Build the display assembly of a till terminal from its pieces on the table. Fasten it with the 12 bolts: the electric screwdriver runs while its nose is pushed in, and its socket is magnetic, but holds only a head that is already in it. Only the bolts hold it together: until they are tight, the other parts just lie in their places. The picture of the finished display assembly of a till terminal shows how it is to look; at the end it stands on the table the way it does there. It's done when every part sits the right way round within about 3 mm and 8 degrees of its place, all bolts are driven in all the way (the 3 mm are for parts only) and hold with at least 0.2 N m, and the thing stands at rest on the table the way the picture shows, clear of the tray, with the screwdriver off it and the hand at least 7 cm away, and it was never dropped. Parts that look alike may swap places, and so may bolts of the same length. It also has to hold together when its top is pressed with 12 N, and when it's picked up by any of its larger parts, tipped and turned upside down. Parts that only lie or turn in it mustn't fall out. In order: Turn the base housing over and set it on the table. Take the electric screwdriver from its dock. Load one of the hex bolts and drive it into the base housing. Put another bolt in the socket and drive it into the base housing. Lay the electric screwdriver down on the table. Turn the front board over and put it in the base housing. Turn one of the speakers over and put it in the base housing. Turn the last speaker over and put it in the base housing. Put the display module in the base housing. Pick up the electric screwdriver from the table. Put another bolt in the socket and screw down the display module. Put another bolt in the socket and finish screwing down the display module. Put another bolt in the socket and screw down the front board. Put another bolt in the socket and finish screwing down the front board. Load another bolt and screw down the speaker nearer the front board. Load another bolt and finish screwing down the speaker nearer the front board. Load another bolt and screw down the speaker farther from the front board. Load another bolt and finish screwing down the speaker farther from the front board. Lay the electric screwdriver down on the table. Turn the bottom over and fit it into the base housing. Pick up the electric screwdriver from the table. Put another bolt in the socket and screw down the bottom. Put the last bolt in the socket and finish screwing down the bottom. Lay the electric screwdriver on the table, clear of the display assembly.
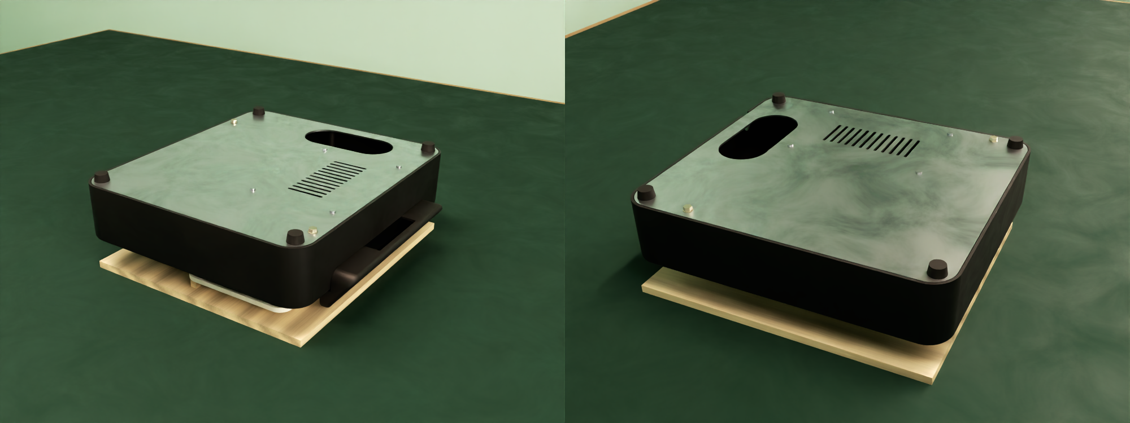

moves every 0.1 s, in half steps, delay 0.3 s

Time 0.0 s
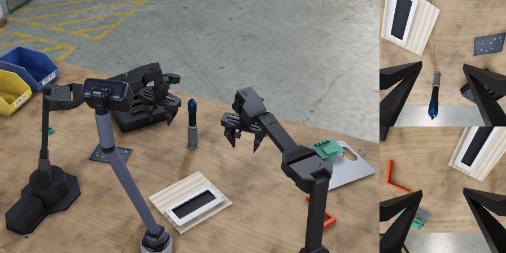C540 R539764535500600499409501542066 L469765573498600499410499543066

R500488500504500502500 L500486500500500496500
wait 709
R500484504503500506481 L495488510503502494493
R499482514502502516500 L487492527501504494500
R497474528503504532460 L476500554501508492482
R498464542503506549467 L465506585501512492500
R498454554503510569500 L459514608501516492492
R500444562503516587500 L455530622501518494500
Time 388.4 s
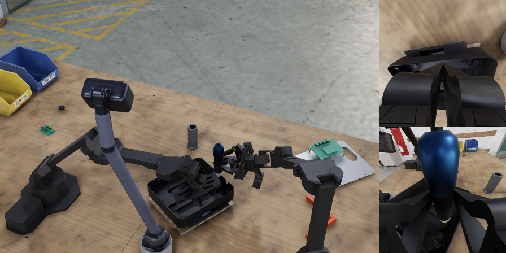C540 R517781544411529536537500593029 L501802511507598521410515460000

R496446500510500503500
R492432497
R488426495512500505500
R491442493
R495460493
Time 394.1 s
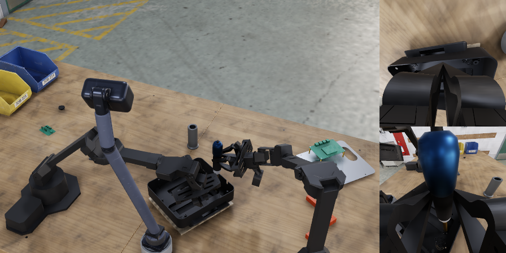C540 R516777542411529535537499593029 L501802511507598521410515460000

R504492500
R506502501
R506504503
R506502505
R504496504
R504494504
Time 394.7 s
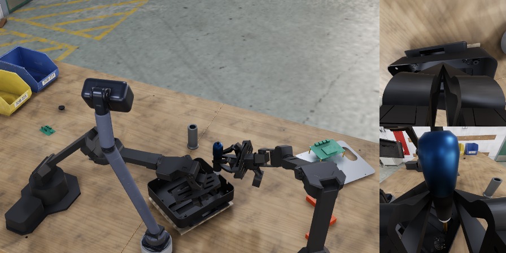C540 R517778542411528536536497593029 L501802511507598521410515460000

R504494504
R504494504
R504492504
R504490504
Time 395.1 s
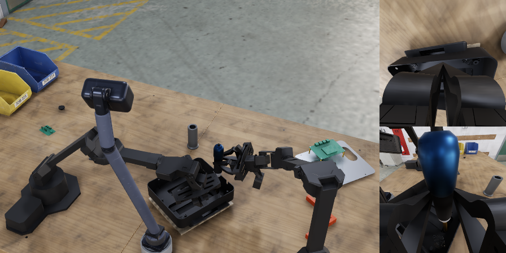C540 R517780542411528536537497593029 L501802511507598521410515460000

R506490505
hold
R504488504
R500486504
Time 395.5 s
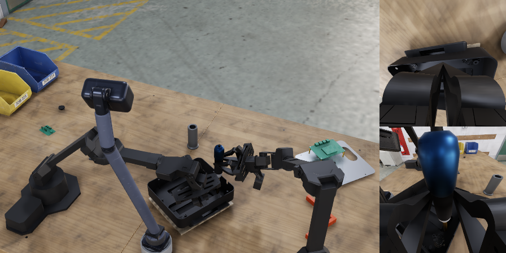C540 R518781542411528536537497593029 L501802511507598521410515460000

R493482505
R491480505
R489480505
R493480505
R497482510
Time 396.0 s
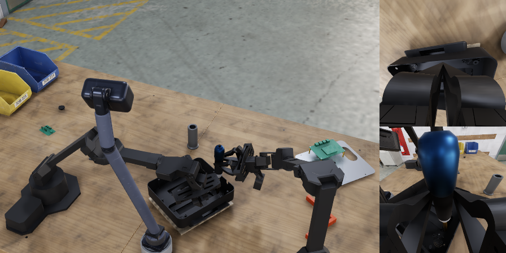C540 R518781542411528536537498593029 L501802511507598521410515460000

R501484512
hold
hold
hold
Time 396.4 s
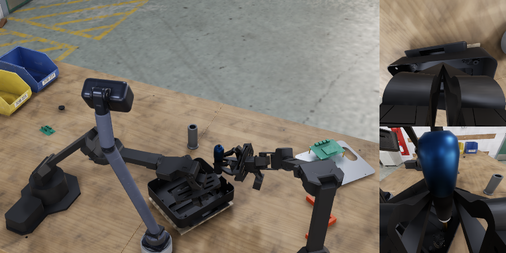C540 R517781543411528536537498593029 L501802511507598521410515460000

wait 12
R499486508
hold
hold
R499488508
hold
hold
hold
hold
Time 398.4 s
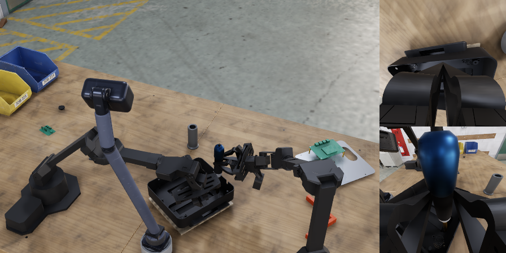C540 R518781543411528536537499593029 L501802511507598521410515460000

R499486506
R498484504
hold
R499484506
R501486508
R505488511
R505490511
R503488510
R499484506
R496480502
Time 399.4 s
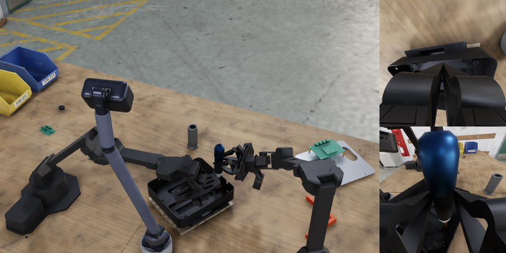C540 R518781543411527536537499593029 L501802511507598521410515460000

R494478501
R494480499
R496480500
R498480500
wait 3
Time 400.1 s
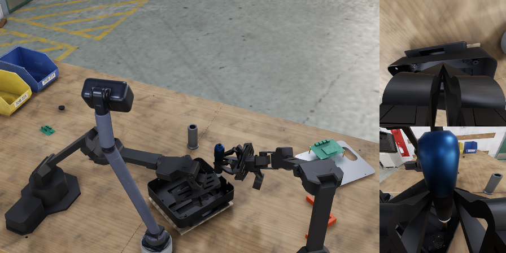C540 R518781543411527536538500593029 L501802511507598521410515460000

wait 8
R498482500
R498482498
R498484498
R498488498
R500490498
R502492500
R502492502
R502492502
hold
R500488502
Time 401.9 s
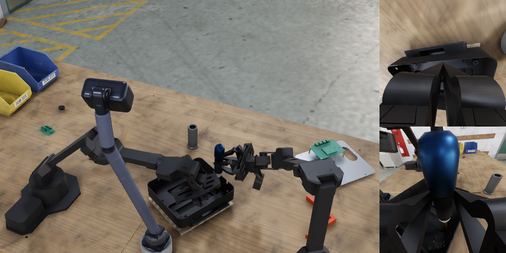C540 R518781543411527536537499593029 L501802511507598521410515460000

R496484502
R494480501
R498482504
R501486508
R503488508
hold
R501486506
R498480502
R496478500
R496480500
R498480500
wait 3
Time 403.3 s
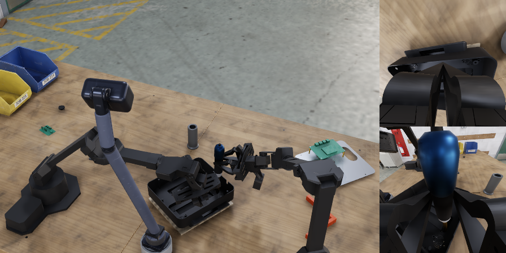C540 R518781543411527536537499593029 L501802511507598521410515460000

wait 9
R500482500
R500484498
R500488498
R498490498
R498492500
R500492500
R500492502
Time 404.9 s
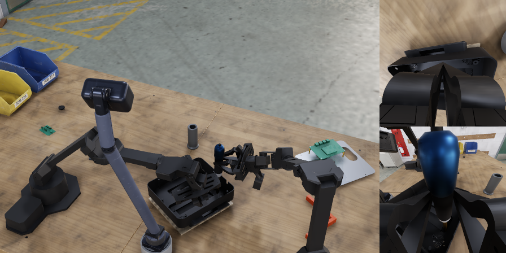C540 R518781543411527536537499593029 L501802511507598521410515460000

hold
R498490502
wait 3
R499490506
R503488510
hold
hold
R501484508
R498480504
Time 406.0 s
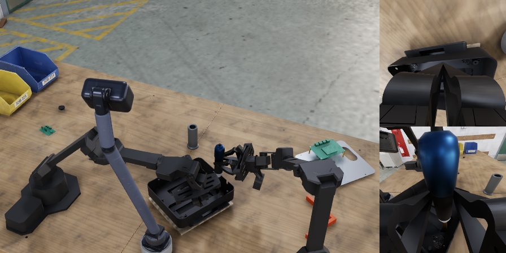C540 R518781543411527536537499593029 L501802511507598521410515460000

R496478502
hold
R498480500
hold
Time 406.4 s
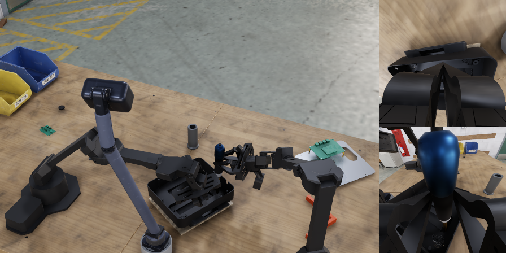C540 R518781543411527536537500593029 L501802511507598521410515460000

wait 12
R500482500
R500484498
R498486498
R500490500
R502492500
R504492502
R504494502
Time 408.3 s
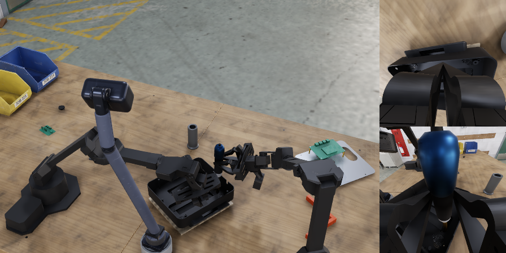C540 R518781543411527536537499593029 L501802511507598521410515460000

R502492504
R500490504
R497486506
R495482506
R497482508
R501486510
R505488511
R505490511
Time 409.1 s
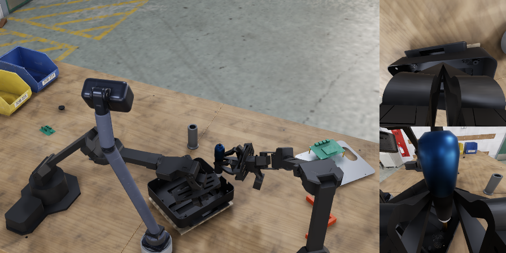C540 R518781543411527536537499593029 L501802511507598521410515460000

R503488508
R498482504
R494480501
R494480499
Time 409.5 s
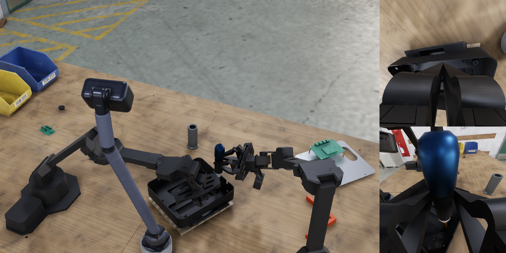C540 R518781543411527536537499593029 L501802511507598521410515460000

hold
R498480500
hold
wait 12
R498482498
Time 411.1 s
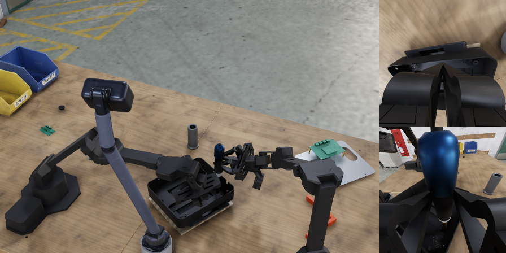C540 R518781543411528536537500593029 L501802511507598521410515460000

R498484498
R498486500
R500488502
R502490502
hold
hold
R500484500
R496480496
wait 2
R502484504
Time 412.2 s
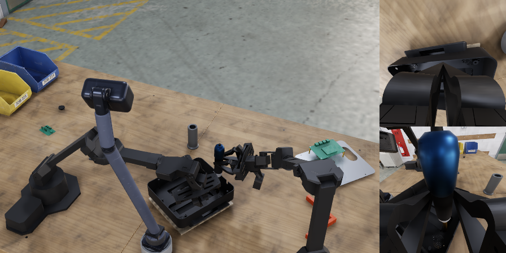C540 R518781543411527536537499593029 L501802511507598521410515460000

R505486511
R505488513
R505488511
R499484506
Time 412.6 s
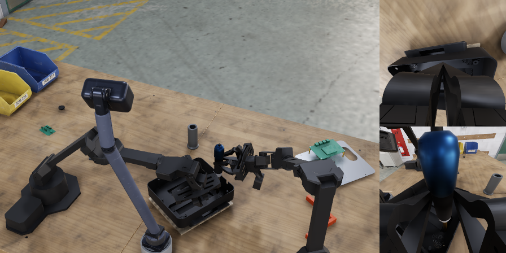C540 R518781543411528536537499593029 L501802512507598521410515460000

R496478502
hold
R496480502
hold
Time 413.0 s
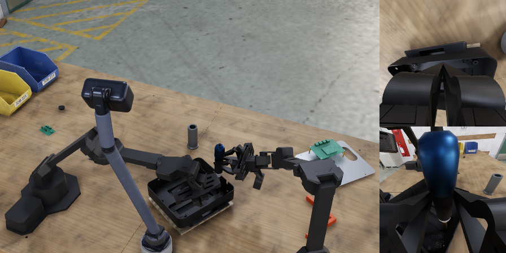C540 R518781543411527536537499593029 L501802511507598521410515460000

R498480500
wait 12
R498474502
R496460502508500503500
R494444501
R490432499
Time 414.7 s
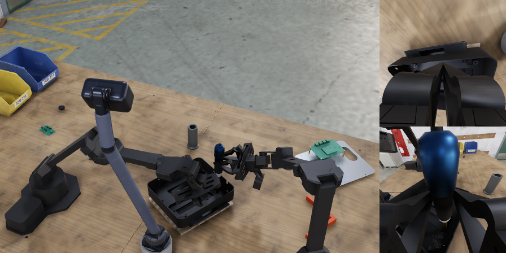C540 R518781543411527536537499593029 L501802511507598521410515460000

R486424497
R488438497512500501500
R492454499
hold
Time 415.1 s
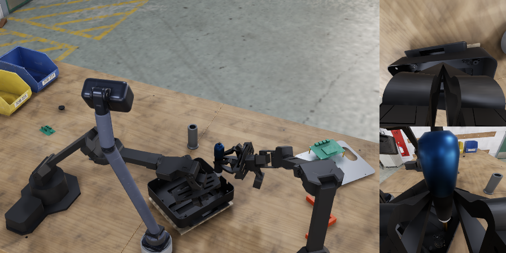C540 R518779543411528536538501593029 L501802511507598521410515460000

hold
hold
hold
hold
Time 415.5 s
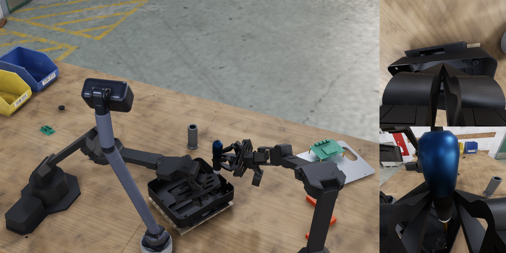C540 R516776542411529536537500593029 L501802511507598521410515460000

hold
hold
hold
hold
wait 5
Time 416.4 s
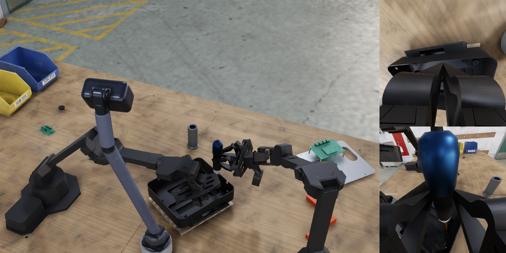C540 R516776543411529536537500593029 L501802511507598521410515460000

hold
hold
hold
hold
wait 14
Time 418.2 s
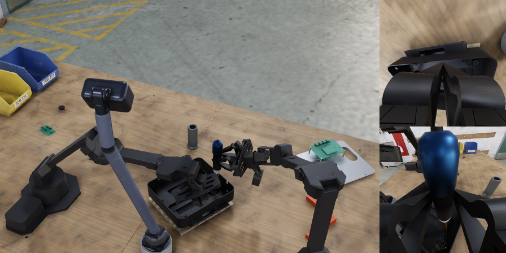C540 R516776543411529536537499593029 L501802511507598521410515460000

hold
hold
hold
hold
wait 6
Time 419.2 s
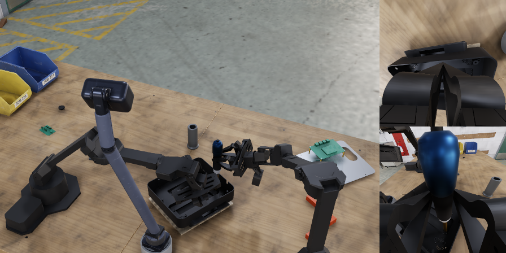C540 R516776543411529536537499593029 L501802511507598521410515460000

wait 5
R498468502
R502484498
R505500494
R507508495
R506508499
R504504502
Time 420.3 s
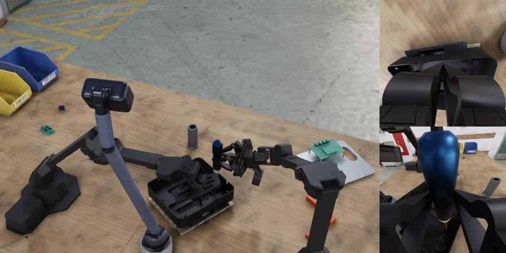C540 R516776543411529536537498593029 L501802511507598521410515460000

R504498504
R502496504
hold
R503492506
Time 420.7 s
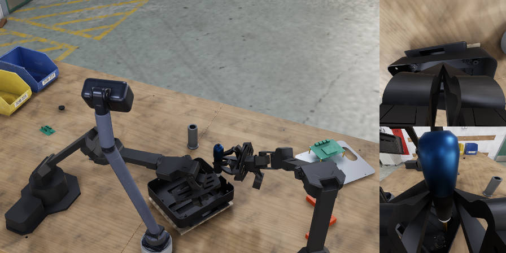C540 R517779542411528536537496593029 L501802511507598521410515460000

hold
R506492505
R506492505
hold
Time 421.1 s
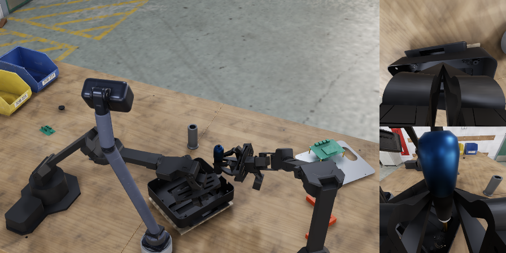C540 R517780542411527537537497593029 L501802511507598521410515460000

R504494504
R498492504
R494488501
hold
R494490501
R497490506
R499490510
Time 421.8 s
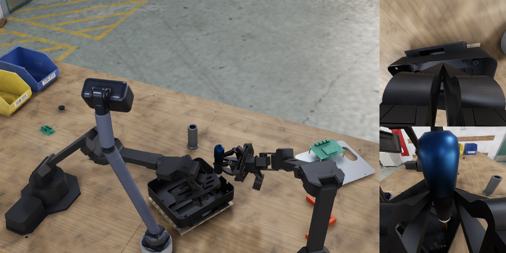C540 R517780542411527537538497593029 L501802511507598521410515460000

hold
R501490510
hold
hold
hold
